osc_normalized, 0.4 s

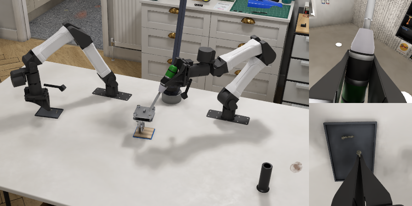R 339 -498 34, 3 7 -100, 94 33 5, 2. L 300 57 262, 70 -71 10, 71 70 0, 36. Camera 1810 527 1150, -80 -27 -53, -33 94 2

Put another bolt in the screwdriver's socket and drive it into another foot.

[0.183, 0.477, 0.145, 0.303, -0.158, 0.018, 1.00, 0.000, 0.000, 0.000, 0.000, 0.000, 0.000, 0.32]
